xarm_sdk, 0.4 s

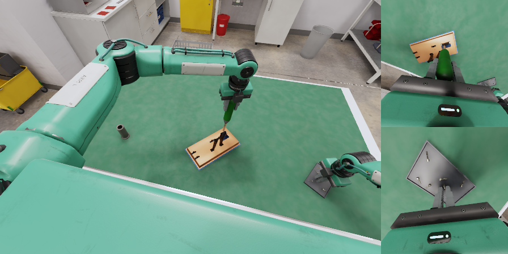R 485 -522 20, 0 0 -100, -96 -27 -1, 7. L 606 -44 268, 3 0 -100, 34 -94 1, 33. Base. Camera 127 14 770, 56 14 -82, 23 -97 0
right.set_servo_cartesian([485.4, -522.4, 19.8, -179.7, 0.0, -74.4])
right.set_gripper_position(53)
left.set_servo_cartesian([606.2, -44.4, 268.1, 179.4, -1.6, 19.7])
left.set_gripper_position(256)
base.move(0.0, 0.0, 0.0)

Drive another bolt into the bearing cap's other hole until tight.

right.set_servo_cartesian([484.8, -522.6, 17.9, -179.7, 0.0, -74.4])
right.set_gripper_position(65)
left.set_servo_cartesian([605.8, -44.4, 269.4, 179.4, -1.6, 19.7])
left.set_gripper_position(182)
